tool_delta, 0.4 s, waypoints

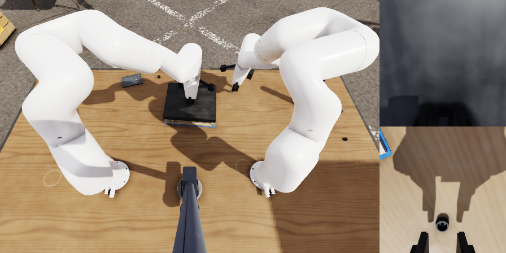R 255 737 627, 0 100 0, 43 0 90, 30. L 5 695 515, -1 100 0, -8 0 -100, 24. Head 0 63. Camera 788, 0 89 45, 100 0 0

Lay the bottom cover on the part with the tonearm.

R500500522500500500500 L499500485501499500499 E499500
